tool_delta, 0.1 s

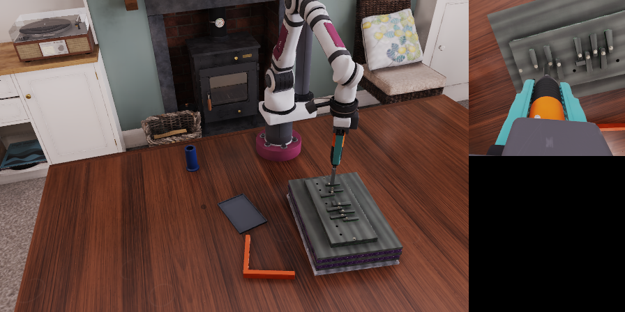R 249 631 847, -1 100 0, -22 0 -98, 30. Camera 1604, -3 59 81, 100 5 0

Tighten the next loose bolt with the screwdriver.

R502506502499500500470
